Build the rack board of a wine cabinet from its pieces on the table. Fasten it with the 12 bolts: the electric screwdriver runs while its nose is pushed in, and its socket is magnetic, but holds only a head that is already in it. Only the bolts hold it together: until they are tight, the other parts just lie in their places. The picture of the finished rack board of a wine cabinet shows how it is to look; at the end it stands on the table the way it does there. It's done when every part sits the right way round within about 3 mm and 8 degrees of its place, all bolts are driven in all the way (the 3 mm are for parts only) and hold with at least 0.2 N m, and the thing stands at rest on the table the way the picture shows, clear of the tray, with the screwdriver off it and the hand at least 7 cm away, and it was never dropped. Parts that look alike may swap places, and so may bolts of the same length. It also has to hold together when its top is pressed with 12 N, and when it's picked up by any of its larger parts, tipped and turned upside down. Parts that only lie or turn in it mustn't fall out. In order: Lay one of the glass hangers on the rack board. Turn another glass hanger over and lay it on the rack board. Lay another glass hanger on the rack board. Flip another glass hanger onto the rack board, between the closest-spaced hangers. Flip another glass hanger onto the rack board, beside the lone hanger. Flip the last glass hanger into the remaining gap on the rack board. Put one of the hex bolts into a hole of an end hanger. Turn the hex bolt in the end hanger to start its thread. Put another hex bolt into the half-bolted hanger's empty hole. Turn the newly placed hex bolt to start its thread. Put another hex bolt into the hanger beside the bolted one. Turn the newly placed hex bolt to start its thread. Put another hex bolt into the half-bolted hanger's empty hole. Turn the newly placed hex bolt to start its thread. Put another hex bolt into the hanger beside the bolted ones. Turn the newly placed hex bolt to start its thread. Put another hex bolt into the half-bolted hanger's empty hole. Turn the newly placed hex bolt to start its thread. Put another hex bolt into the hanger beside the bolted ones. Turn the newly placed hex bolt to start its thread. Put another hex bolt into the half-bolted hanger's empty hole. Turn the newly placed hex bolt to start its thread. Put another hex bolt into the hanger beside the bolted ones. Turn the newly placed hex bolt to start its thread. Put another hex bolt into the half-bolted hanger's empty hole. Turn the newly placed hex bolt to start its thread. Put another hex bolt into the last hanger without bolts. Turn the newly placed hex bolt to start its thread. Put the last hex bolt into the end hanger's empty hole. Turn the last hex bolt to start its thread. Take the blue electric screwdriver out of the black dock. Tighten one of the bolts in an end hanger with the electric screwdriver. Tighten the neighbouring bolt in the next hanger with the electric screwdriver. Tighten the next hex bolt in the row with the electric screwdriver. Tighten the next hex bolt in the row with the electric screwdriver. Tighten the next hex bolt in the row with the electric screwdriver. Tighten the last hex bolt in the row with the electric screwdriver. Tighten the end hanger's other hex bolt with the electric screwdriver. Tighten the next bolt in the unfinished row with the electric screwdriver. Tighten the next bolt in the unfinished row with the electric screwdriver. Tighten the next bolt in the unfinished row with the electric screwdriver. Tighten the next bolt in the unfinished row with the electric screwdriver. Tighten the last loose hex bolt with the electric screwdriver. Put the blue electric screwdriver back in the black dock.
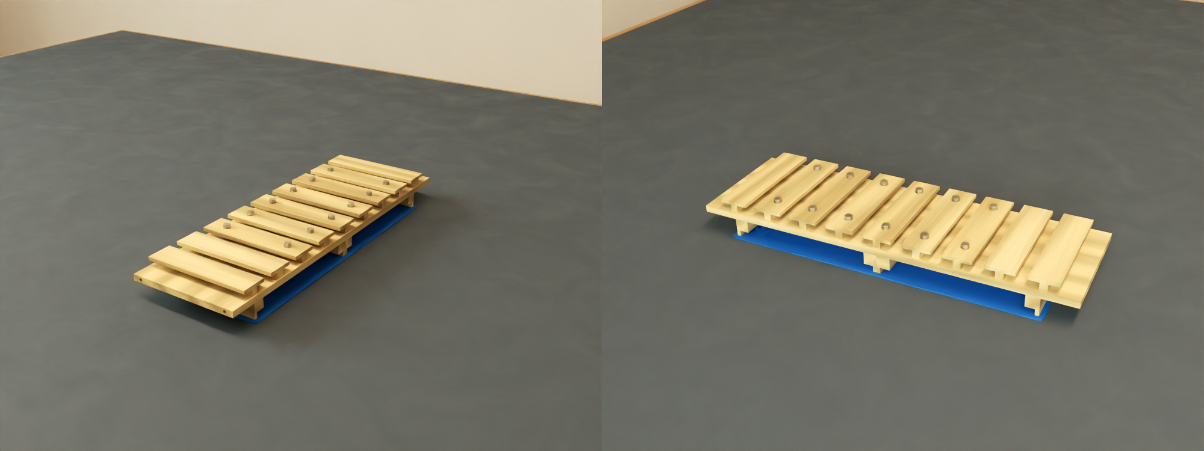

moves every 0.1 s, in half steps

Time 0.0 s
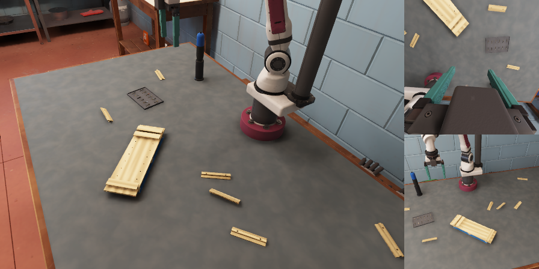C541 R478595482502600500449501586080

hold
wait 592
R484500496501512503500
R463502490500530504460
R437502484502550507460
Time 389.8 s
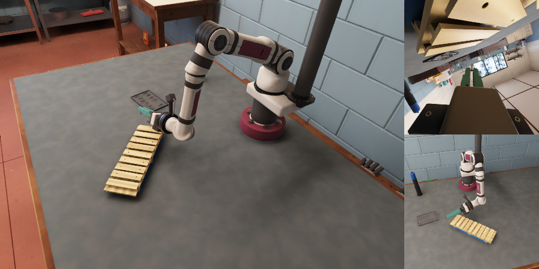C541 R451651458434521572428458445006

R482508397545442479500
R487510405541448483500
R494510421533458487500
R496512443525470490500
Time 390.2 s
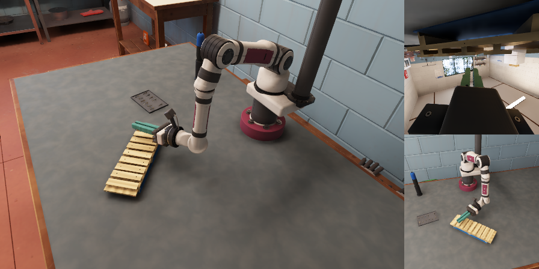C541 R448653438414513549449487415006

R499514463515482495500
R500516483507490498500
R500514494503496499500
R500512500
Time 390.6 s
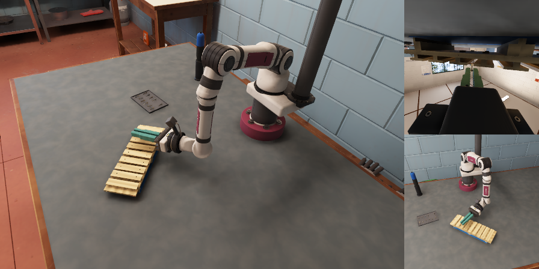C541 R448656433410512542457495410006

R500510500
R500506500
hold
hold
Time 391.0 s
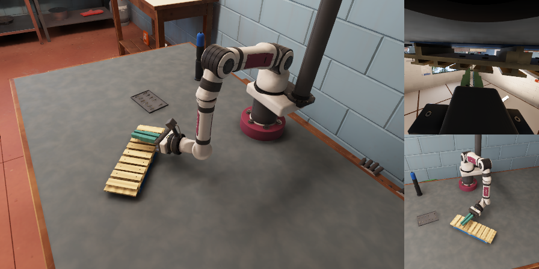C541 R448657433410512542457495410006

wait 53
R500502500
R499504502
R499504502
R499504502
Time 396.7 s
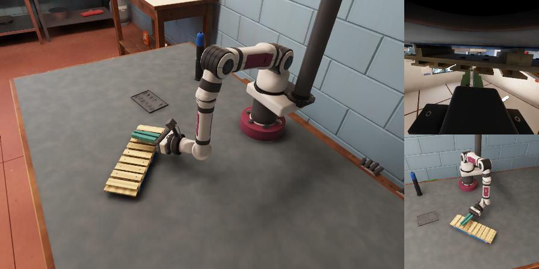C541 R448658434410512542457495410006

R502504501
R502506501
hold
hold
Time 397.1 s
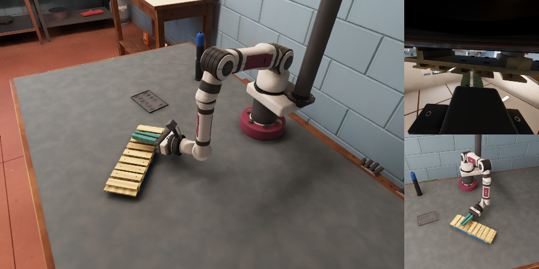C541 R448659434410512542457495410006

R500502500
hold
R500504500
hold
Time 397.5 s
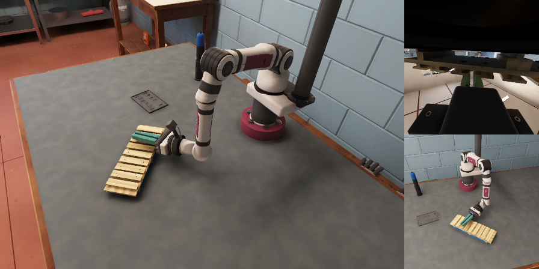C541 R448659434410512542457495410006

R500506500
R500500500500500500500
hold
hold
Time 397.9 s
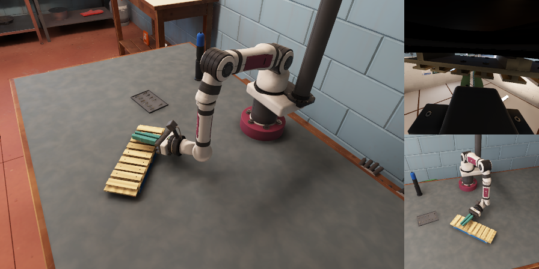C541 R448659434410511542457495410006

hold
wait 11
R500496500
R500494500
hold
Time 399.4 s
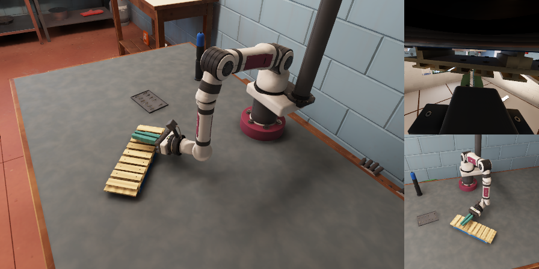C541 R448658434410511542457495410006

hold
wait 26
R498502499
hold
R500504500
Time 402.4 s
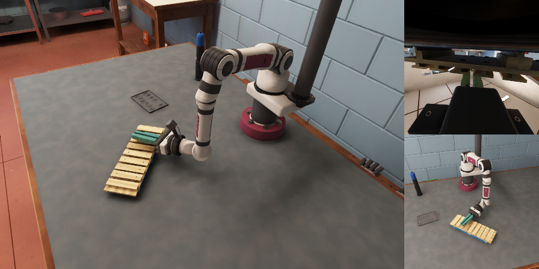C541 R448658434410511542457495410006

hold
R500502500
R500502500
hold
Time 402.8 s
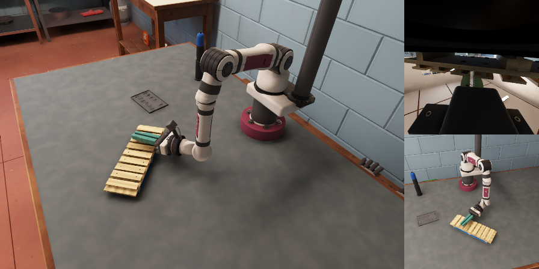C541 R448659434410511542457495410006

R500504500
hold
R500504500
R501504498
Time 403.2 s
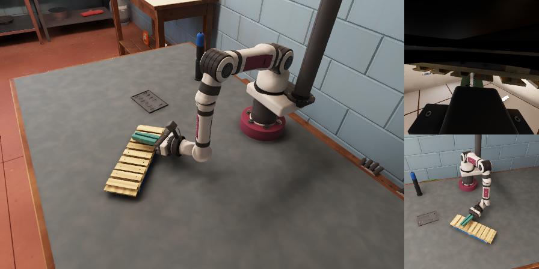C541 R448659434410511542457495410006

R501504498
R500504500
R500504500
R500504500
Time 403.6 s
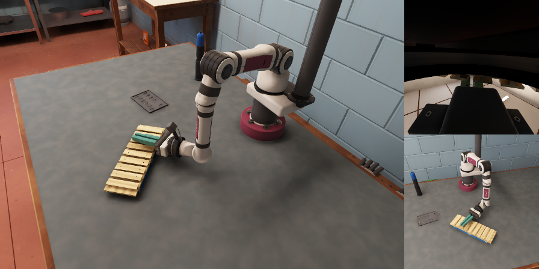C541 R448660433410511542457495410006

R500504500
R500504500
R500504500
hold
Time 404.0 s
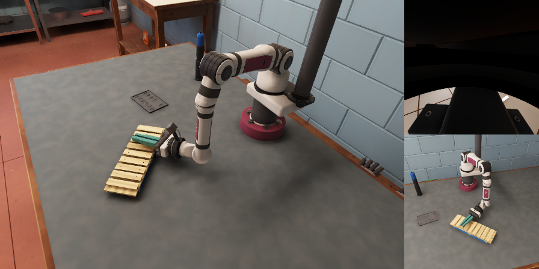C541 R448661433410511542457495410006

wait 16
R500500500
R500500500501500498515
R500500500500500500506
hold
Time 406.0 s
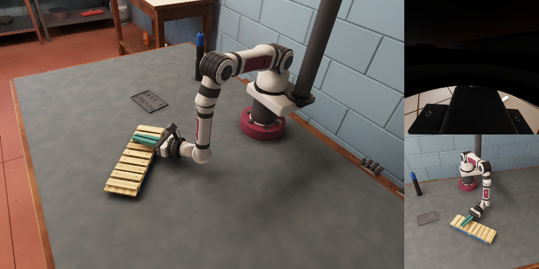C541 R448661433410511542457495410010

hold
R498496499497500492500
R498490499492500482500
R498490499487500472500
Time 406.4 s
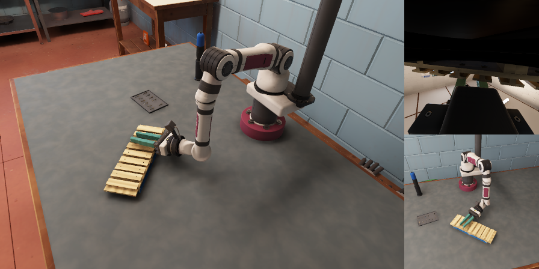C541 R448660433411517542457495410021

R499494502485500462500
R500498500479498453500
R502502501477498448500
R502504501477500444506
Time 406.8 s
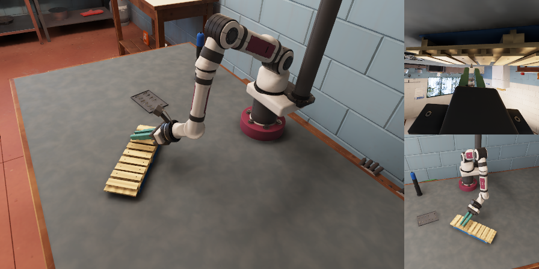C541 R448660433420548537456497410012

R502506501475500441500
R503506497476498446500
R503504497476498450500
R501504496480498456500
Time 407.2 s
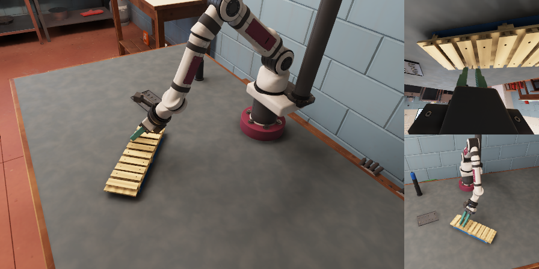C541 R449661434445579526456499410018

R501502498482498463500
R503504499483500466500
R503504499484500464500
R503504499483498461500
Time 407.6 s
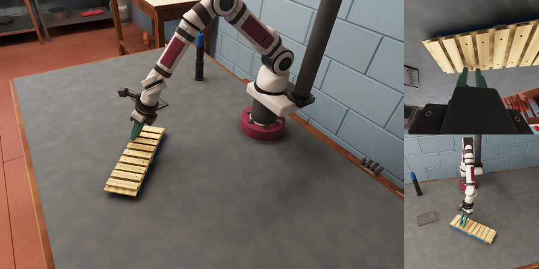C541 R449661433467593516456500410018

R503504499482498459500
R503504497482498459500
R503504497484498464500
R503504499488498476500
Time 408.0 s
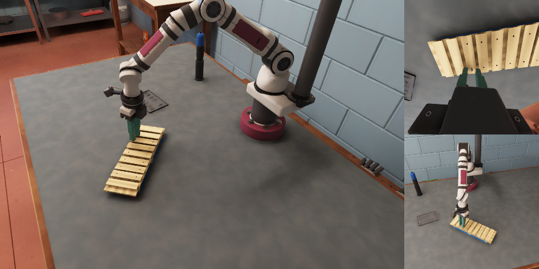C541 R450662433494600505457502410018

hold
R500500500
hold
hold
hold
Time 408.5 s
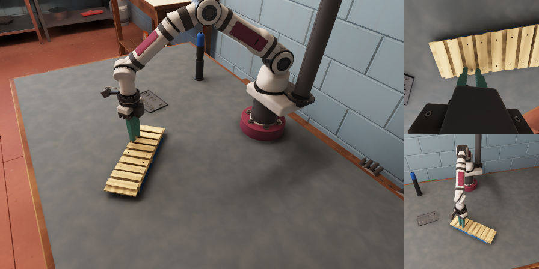C541 R450662433498600502457501410018

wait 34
R500502500
R501504498500500500482
hold
hold
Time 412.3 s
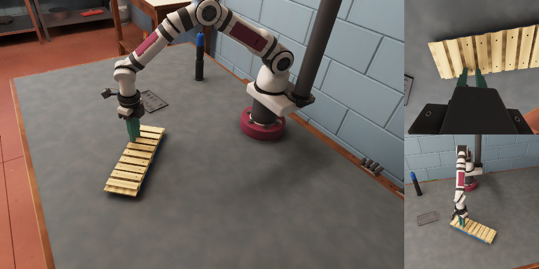C541 R450662433498600502457501410017

hold
hold
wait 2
R500502500
R500504500
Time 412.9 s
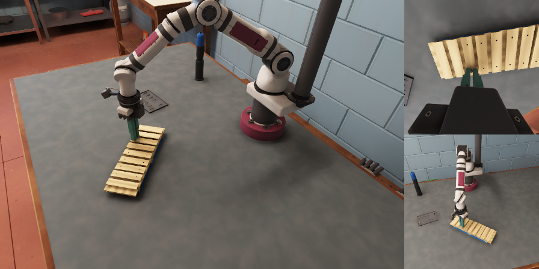C541 R450662433498600502457501410006

R500504500500518500500
R500504500500544500500
R500506500498574499500
R500506500498596499500
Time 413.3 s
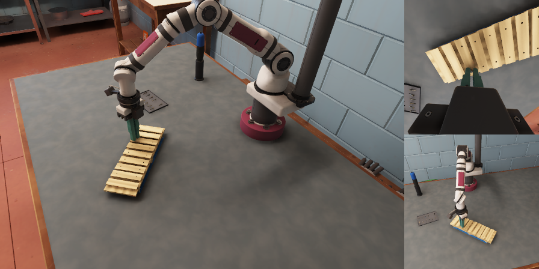C541 R450663433499600502434501425006

R500506500500608500500
R500506500501612498500
R501504498500612500500
R501504498500612500500
